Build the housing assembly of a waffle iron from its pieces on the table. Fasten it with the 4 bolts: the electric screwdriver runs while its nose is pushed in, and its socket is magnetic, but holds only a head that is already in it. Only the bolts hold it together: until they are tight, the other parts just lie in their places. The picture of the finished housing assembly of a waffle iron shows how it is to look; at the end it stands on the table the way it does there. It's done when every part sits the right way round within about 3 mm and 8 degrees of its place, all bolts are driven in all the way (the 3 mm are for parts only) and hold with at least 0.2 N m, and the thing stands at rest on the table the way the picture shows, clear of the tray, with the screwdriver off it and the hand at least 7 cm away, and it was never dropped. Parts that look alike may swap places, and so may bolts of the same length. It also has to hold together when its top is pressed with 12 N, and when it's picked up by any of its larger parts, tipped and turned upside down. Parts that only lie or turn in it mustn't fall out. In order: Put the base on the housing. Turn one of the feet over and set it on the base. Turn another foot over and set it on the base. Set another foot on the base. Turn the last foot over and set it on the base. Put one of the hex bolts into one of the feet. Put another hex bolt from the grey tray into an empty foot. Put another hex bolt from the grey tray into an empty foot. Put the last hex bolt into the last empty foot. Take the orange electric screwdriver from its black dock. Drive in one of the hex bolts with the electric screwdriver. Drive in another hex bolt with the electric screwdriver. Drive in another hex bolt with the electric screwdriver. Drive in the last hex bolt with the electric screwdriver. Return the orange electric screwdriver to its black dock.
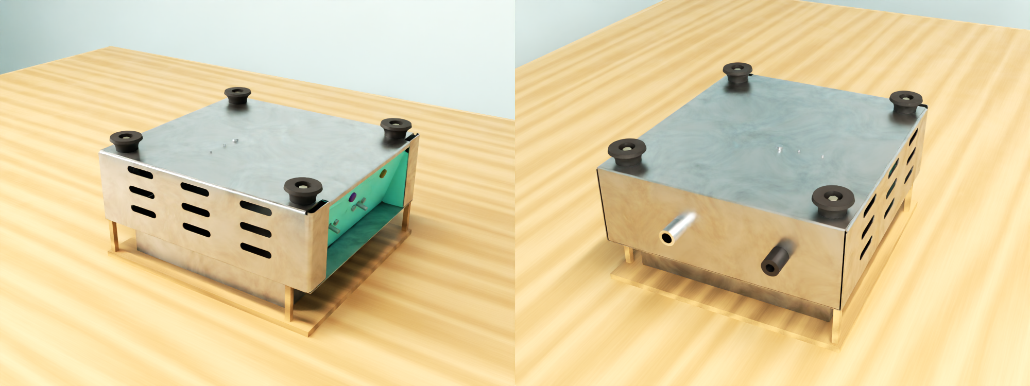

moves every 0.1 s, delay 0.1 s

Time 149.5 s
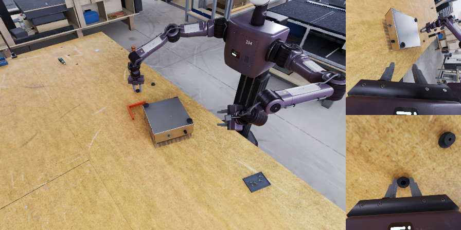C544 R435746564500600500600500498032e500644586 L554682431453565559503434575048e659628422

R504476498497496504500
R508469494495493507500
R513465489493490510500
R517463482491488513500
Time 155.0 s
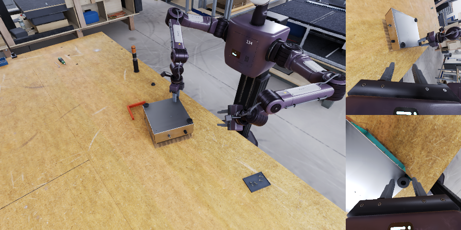C544 R505715507500600500537500593047e502617575 L554682430453565559503434575048e659628422

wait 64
L502501501
R500497502 L507504498
R500494502 L513509495
R501490501 L519515491
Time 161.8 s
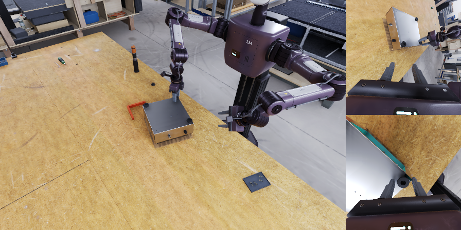C544 R504714507500600500536500593047e502616575 L557685429453565559503434575048e661628422

R500487501 L525521487
R499483502500502500500 L531526484
R497481503500504500515 L534528482
R493480505500507500500 L534529482
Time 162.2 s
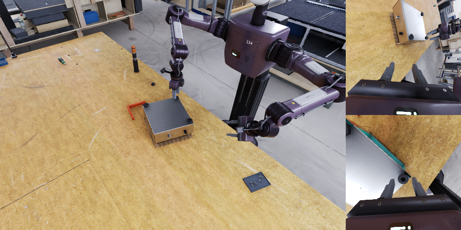C544 R504707507500600500539500592047e503613577 L570696421453565559503434575048e667631424

R488481508500510500500 L534529482
R482484510500512500500e503491506 L534528481
R478490511500514500500e504488504 L534527481
R476498512500515500500 L535528481
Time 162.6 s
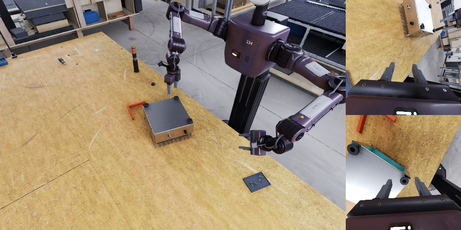C544 R498701510500600500553500585062e504611581 L583708413453565559503434575048e669633424

R477505512500514500500 L535529481
R479513512501513500500 L534529482
R482516510501512501500 L531526484
R487518508500511501500e498507498 L527523486
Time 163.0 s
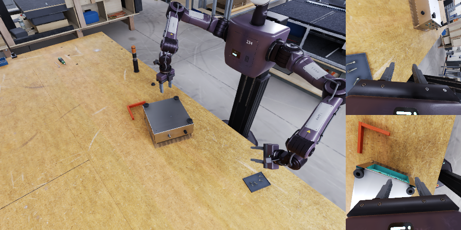C544 R487706515500600501572499570062e503613583 L600722404453565559503434575048e667636423

R491516506499508500500 L522518489
R495511504500505500500 L515511492
R498507503500503500500e497509497 L509506496
hold
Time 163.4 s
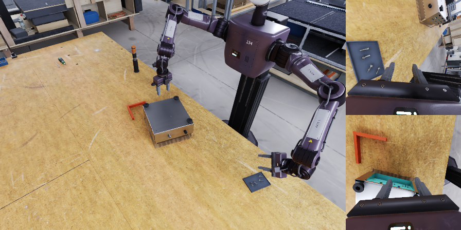C544 R484711517500600501578499563062e502615583 L608728399453565559503434575048e663638423

hold
hold
hold
hold
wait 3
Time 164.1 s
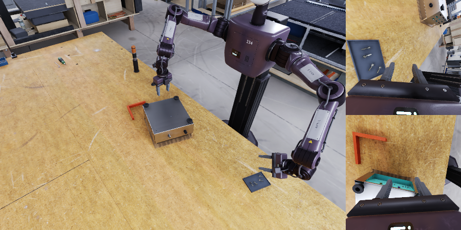C544 R484711517500600501578499563062e502616584 L608728399453565559503434575048e663638423

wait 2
B500500496
B500500485
B500500471
B500499457
B500499446
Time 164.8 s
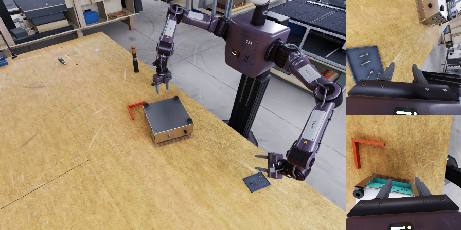C544 R482711525500600501582499558062e505616594 L598729400457565562508434575048e652638420

B500499438
B500499432
B500499430
B499500430
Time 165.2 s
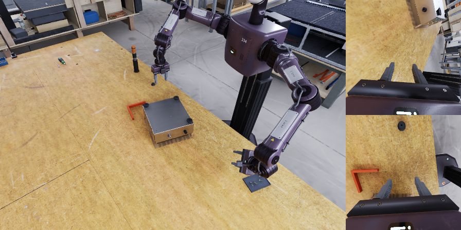C544 R480711555500600501591499540062e516616618 L568728409470565569523434572048e624638417

B499500433
B500499440
B500499450
B500500461
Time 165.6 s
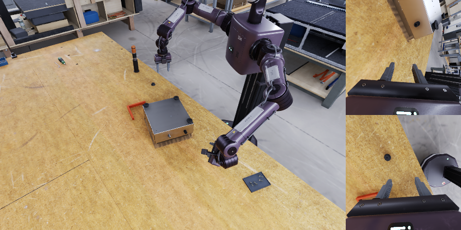C544 R484711583500600500598499522062e531616637 L542728423484565574536434566048e599638420

B500500473
B500500488
hold
hold
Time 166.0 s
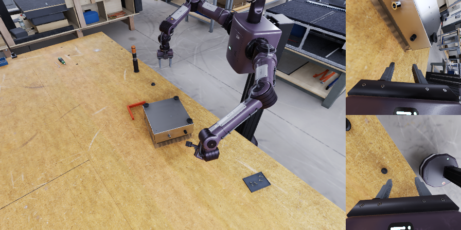C544 R486711593501600500599499515062e535616641 L533728429489566575541434563048e593638421

hold
hold
hold
hold
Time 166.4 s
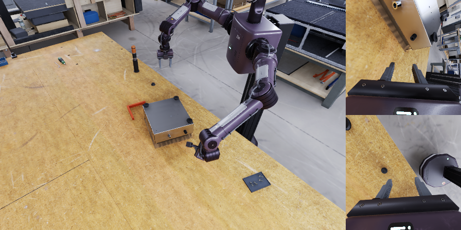C544 R486711592501600501599499515062e535616641 L534728429489565575541434563048e593638421

hold
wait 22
R500500501
R496504500
R490509499
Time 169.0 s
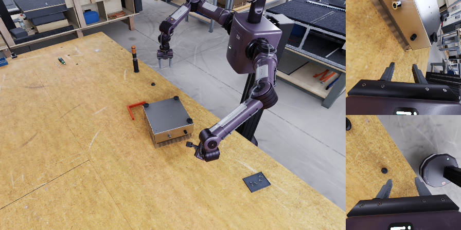C544 R485712592500600500599499515062e535616640 L534728429489565575541434563048e593638421

R481517498
R473523496
R468528495
R466530494
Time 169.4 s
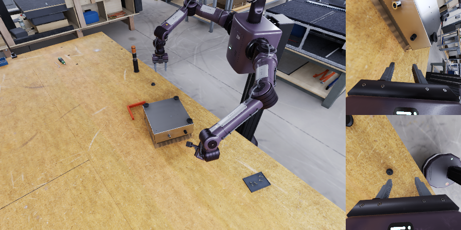C544 R473722590501600501599499515062e528622630 L534728429489565575541434564048e593638421

R471529495
R478526497
R486522498
R493518499
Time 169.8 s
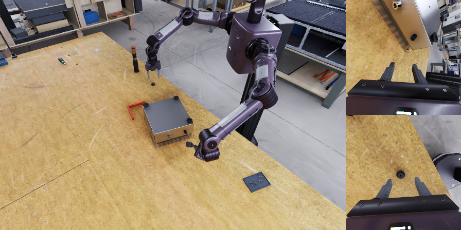C544 R463734588501600500599499515062e524632617 L534728428489565575541434563048e593638421

R498513500
R501508500500500501500
hold
hold
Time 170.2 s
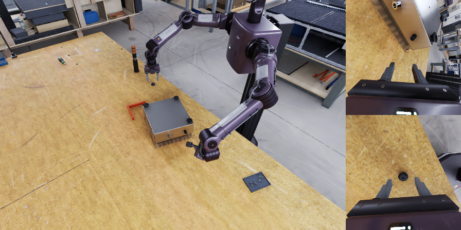C544 R462738587500600501599500515062e524635615 L534728429489565575541434563048e593638421

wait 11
R501500501500500500495
R501501501
R502503501
R502507501
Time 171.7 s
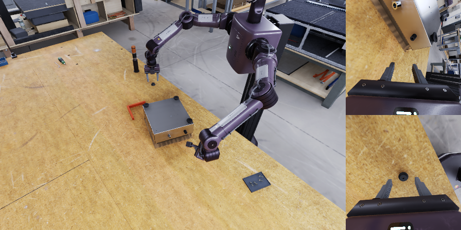C544 R462739587500600501599500515062e523636615 L534728429489565575541434563048e593638421

R501511501
R501513501499500500495
R501513501
R501510501500500501495
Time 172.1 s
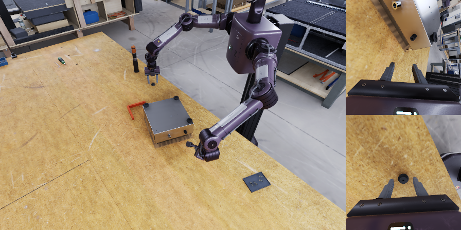C544 R462744587501600500599499515052e523640613 L534728429489565575541434563048e593638421

R502508501
R502505501
R502503501
hold
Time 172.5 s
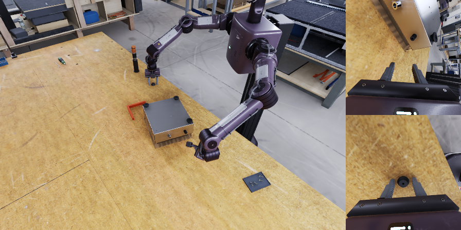C544 R462747587500600500599500515047e523641613 L534728429489565575541434563048e593638421

R501502501500500500495
hold
R502502501500500500495
hold
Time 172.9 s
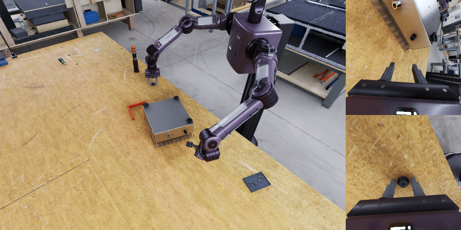C544 R462747587500600500599500515037e523641612 L534728429489565575541434563048e593638421

R502502501500500500495
hold
R502502501500500500495
hold
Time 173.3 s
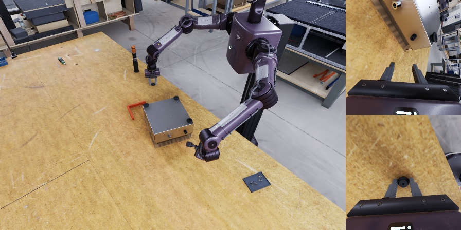C544 R462747587500600500599500515033e523641612 L534728429489565575541434563048e593638421

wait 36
L501499502500500500505
R502499501 L500495502
R502495501 L500490503501501501500
R502489499499499500505 L499482506502501502500
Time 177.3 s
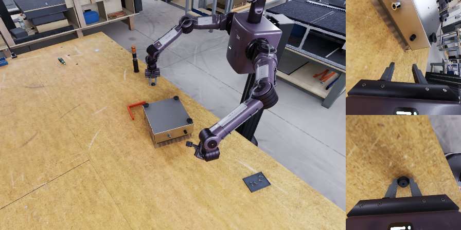C544 R462747587500600500599500515032e523641613 L533727429489565575541434563053e593637421

R503482497497498500500 L498474509503502503497
R507477490493496499500 L496467512505503504500
R510473482488493499500 L494461516506503505500
R513471473483489500500 L492459519506503505500
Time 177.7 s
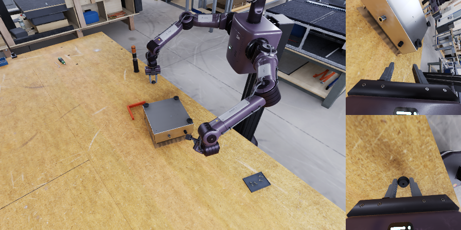C544 R464737582501599490598501522032e524635620 L531713434488559580547433557050e596633420

R518469465478486500500 L490460523507503505500
R521468461476485500500 L488463527507503506500
R521468459476486501500 L488466529507503506500
R522467458476487503500 L487468531507503506500
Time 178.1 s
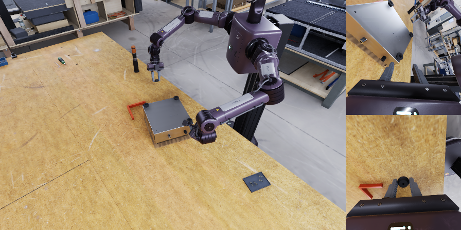C544 R472723565506590458591513540032e529632633 L526696445487549586556432547050e599631419

R522466459477487504500 L486471533507502506500
R521466460477488505500 L486474535508502506500
R521466459477489505500 L486476537508502507500
R520466459477490506500 L484479538507502508500
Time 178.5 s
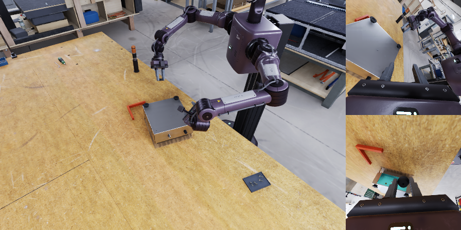C544 R480710548509574434582532548032e532634640 L520686458487539591563432538050e602633419

R521466459477491507500e504512507 L484483538508502508500
R521466460477492508500 L483485538508502508500e497507501
R521464460476493509500 L483486539508501508500
R519463462475494510500 L483487539510501509500
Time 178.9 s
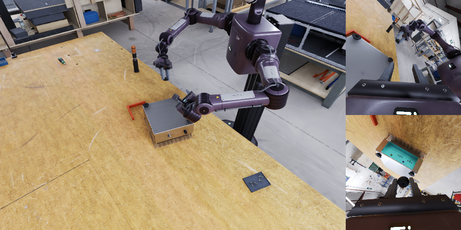C544 R490693527513545412568561541032e534641644 L511677477486525596573437527050e603637419

R519465463474495511500 L483492538511501510500
R518466465475496511500 L483492536511500510500
R515470470477498509500 L484494531510500510500
R512477478482499507500 L488495524509500509500
